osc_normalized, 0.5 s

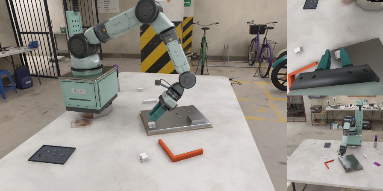R 372 -139 842, -62 -23 -75, -34 94 0, 32. Camera 550 -931 1271, -25 89 -37, 97 26 -2

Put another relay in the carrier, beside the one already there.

[0.006, -0.287, 0.001, 0.044, -0.276, -0.468, 0.26]
